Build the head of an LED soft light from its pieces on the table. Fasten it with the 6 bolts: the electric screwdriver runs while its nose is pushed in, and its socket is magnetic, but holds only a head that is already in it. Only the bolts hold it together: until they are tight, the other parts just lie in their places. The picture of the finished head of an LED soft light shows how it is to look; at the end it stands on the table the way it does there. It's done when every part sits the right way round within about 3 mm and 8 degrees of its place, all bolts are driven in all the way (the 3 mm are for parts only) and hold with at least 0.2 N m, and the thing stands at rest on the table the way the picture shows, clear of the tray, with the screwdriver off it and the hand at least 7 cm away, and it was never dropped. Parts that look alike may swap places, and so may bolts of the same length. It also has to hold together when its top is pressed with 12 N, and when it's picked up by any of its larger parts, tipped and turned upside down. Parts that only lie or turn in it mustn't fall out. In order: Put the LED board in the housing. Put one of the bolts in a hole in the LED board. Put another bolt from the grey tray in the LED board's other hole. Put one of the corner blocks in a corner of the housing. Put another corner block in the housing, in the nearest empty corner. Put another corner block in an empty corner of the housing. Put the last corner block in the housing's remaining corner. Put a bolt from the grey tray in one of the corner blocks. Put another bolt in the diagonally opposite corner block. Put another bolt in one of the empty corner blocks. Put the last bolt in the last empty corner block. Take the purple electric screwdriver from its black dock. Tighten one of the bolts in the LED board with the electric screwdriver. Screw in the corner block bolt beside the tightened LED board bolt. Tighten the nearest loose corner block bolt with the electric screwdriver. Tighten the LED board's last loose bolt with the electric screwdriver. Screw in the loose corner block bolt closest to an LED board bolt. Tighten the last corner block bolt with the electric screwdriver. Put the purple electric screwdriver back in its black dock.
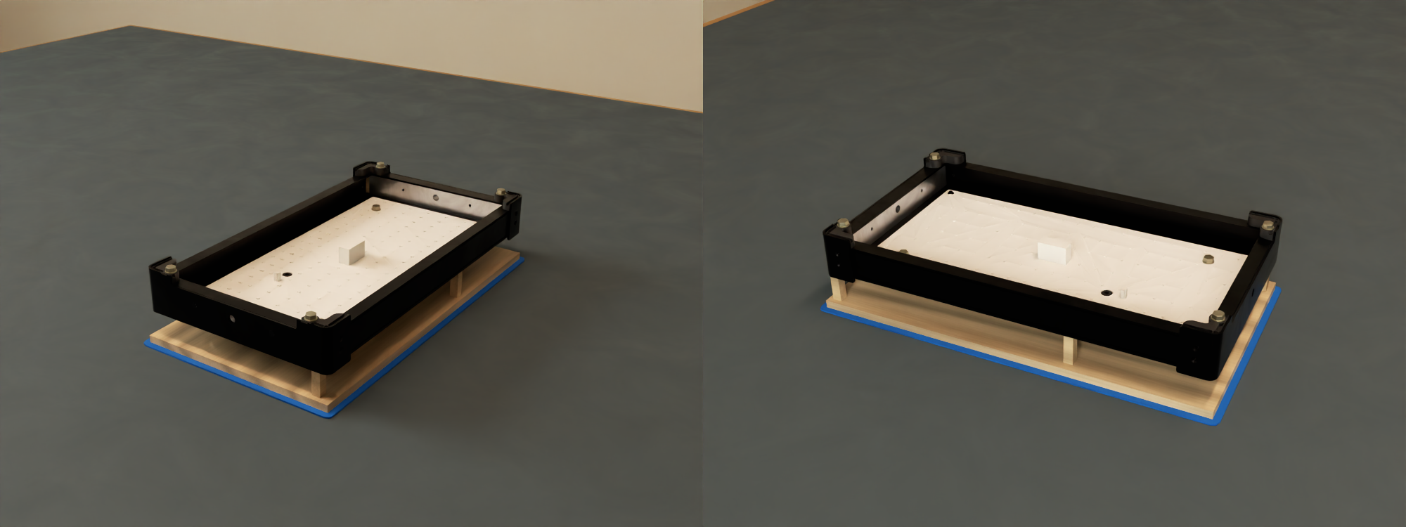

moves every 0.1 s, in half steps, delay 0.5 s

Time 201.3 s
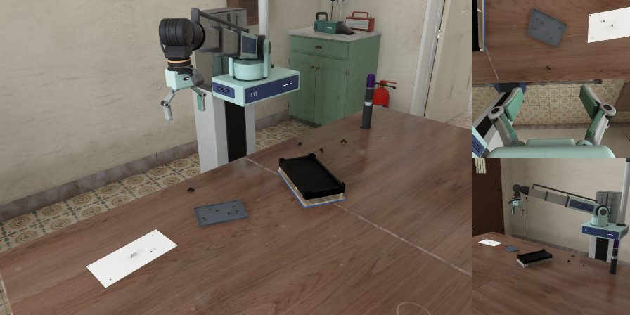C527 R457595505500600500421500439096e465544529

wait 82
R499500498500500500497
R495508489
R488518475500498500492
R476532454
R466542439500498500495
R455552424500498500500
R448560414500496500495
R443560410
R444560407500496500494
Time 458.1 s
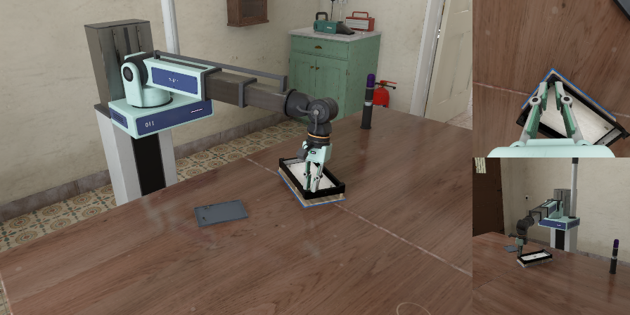C527 R547651493487598488419497558014e534593515

hold
hold
hold
hold
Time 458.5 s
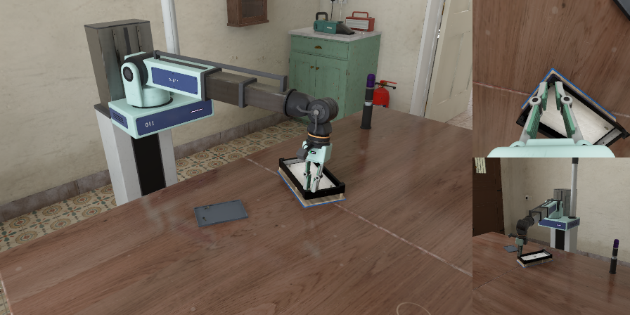C527 R547651493487598488419497558014e534593515

hold
hold
hold
hold
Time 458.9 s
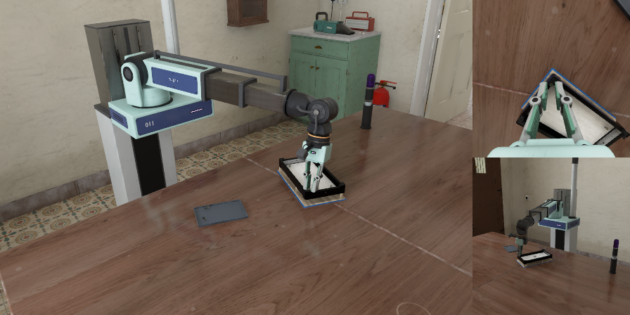C527 R547651493487598488419497558014e534593515

hold
hold
hold
R500496500
R500484500
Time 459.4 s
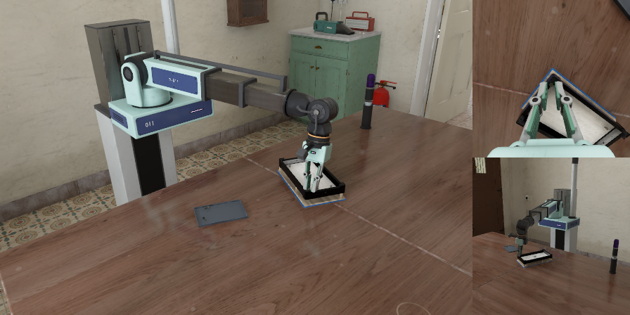C527 R547651493487598488419497558014e534593515

R500474500
R500468500
R500472500
R500480500
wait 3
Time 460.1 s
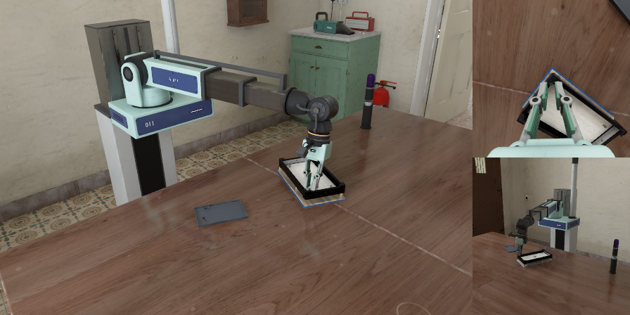C527 R547648493487598488419496558013e534590515

hold
hold
B500504500
B500517500
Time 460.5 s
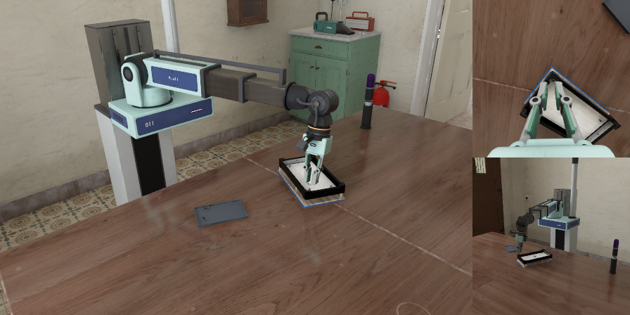C527 R547645493487598488419496558013e534588515

B500532500
R504502503 B500541500
B500539500
B500527500
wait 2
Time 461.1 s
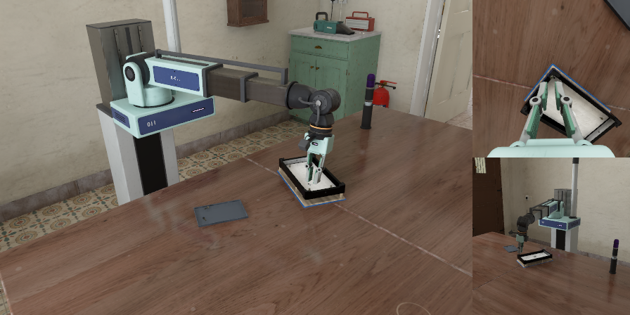C527 R552645497487598488419496558013e539588518

hold
hold
hold
hold
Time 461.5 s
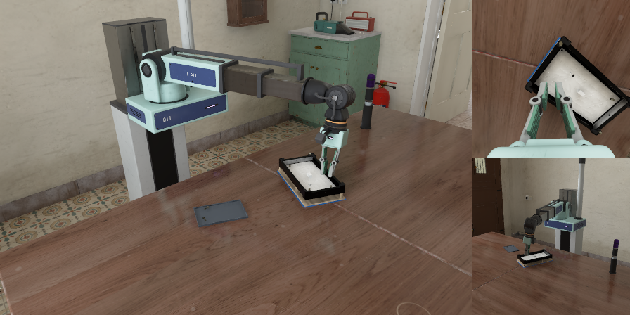C527 R562645505487598488419496558013e549588526

hold
hold
hold
hold
hold
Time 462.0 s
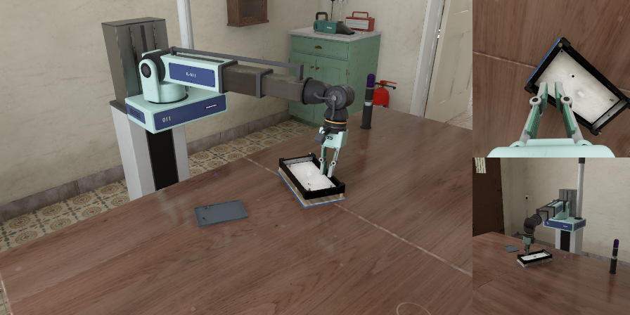C527 R561645504487598488419496558013e548588525

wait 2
R497500499500502500500
R482500495503512496500
R461502488505524493504
R431506482510538489500
R409508477512550483500
R389508473512560479500
R379506470511568477500
R375504467508572476500
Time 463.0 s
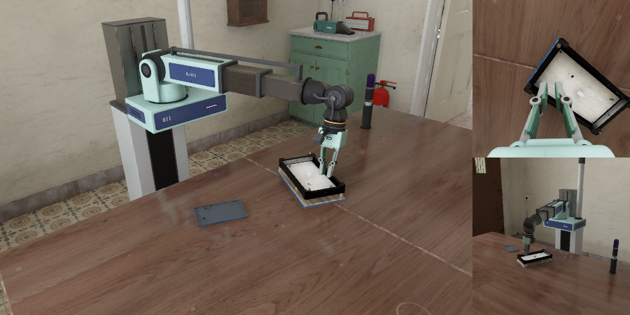C527 R558645503488599490422497563013e545588524

R377504466506572475500
R376504464502572472500
R377506462500572471504
R376506460496572473500
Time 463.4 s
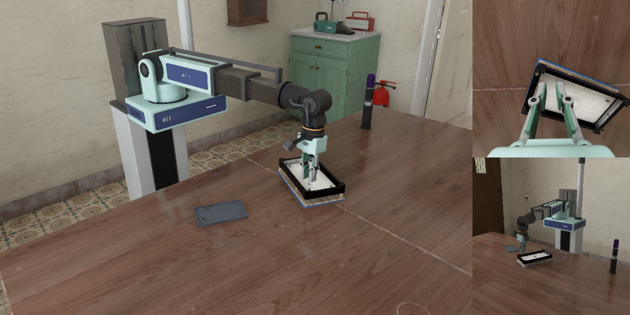C527 R541646499498600499447499585017e524588517

R378508459494572474500
R378506459491572476497
R378504459489572477500
R375502458485572478500
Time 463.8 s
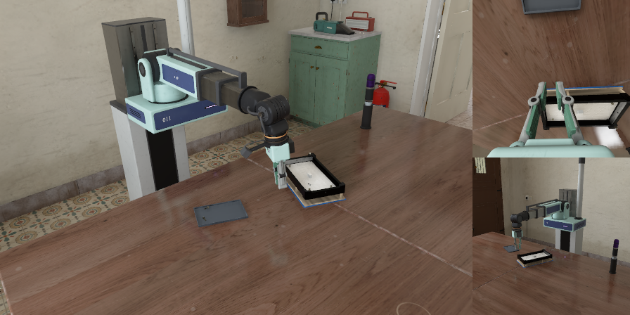C527 R519647493515599499489502599017e496589513

R375502458483572479500
R380504462482570482500
R389508467481566485500
R408516475483554488500
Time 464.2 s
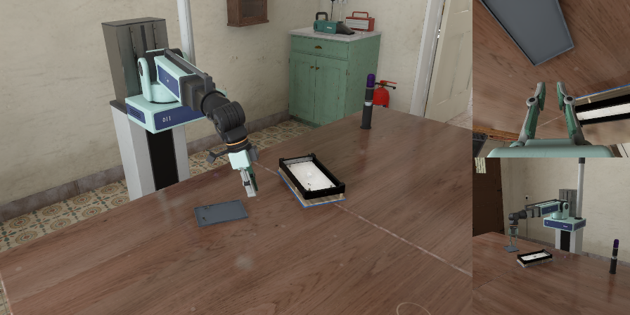C527 R498648485527595486533505594019e472592516

R432526479486540494505
R463534487492522497500
R484534494
R496524500498502501496
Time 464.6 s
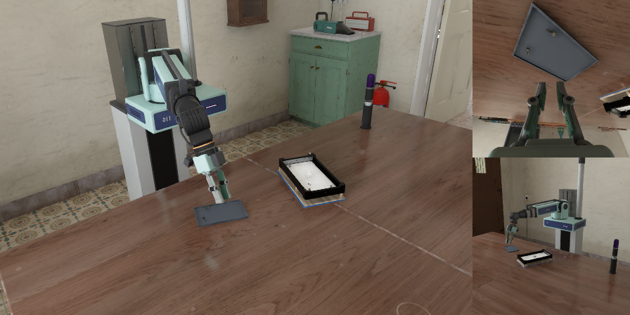C527 R477649479528589465570506572020e453595522

hold
hold
hold
hold
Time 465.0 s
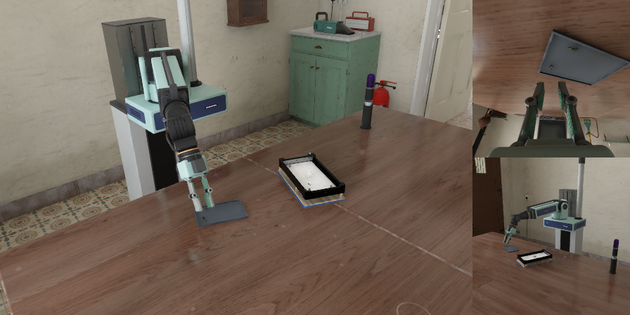C527 R468654476524586455581507558025e448600525

hold
hold
hold
hold
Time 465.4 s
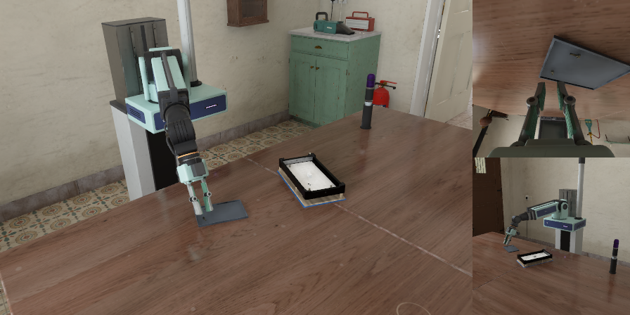C527 R468655476524586455581508557022e448601526

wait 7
R500500500500502500497
R501504502
R501508502500504500494
R500512504500504500500
R500514504500504500496
R498514505500504500500
R499512503500504500500
R499512503500504500500
R501512502
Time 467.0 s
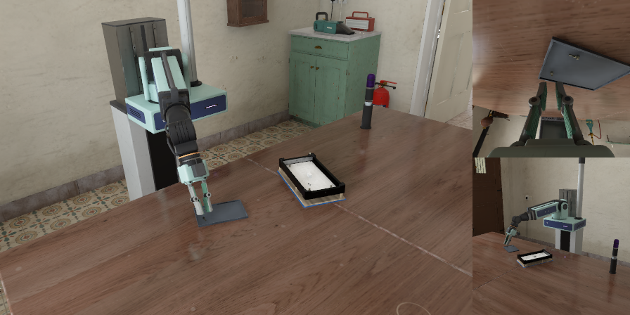C527 R468657476523586454583508556016e448602526

R500512500
R500510500500500500503
R498508501502500499503
R498506501502500499503
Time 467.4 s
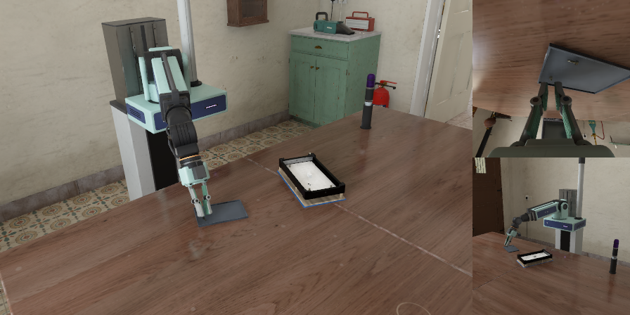C527 R468659477522586454584508554012e449604527

R498504501500500500496
R499504498
R499504498
R502506499
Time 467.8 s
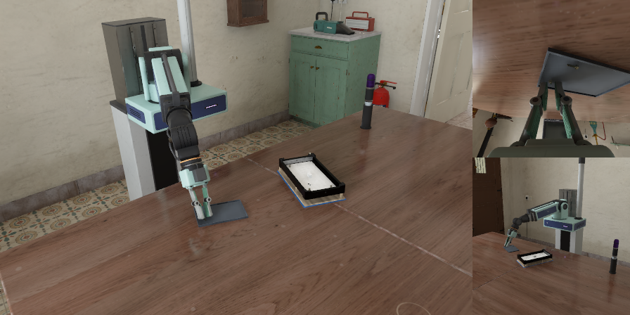C527 R468661477522586454584508554015e449606527

R500500500
hold
hold
hold
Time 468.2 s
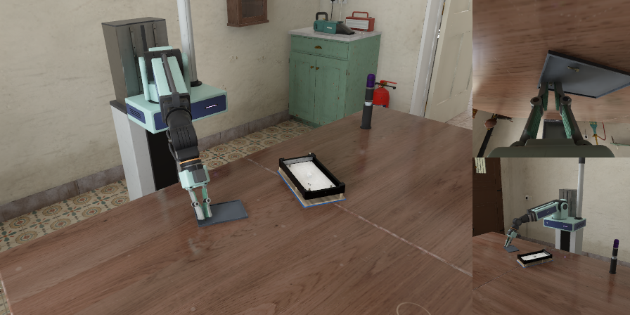C527 R467661477522586454584508554011e449606527

hold
hold
R500502500
R499506498
R499510498
R500500500
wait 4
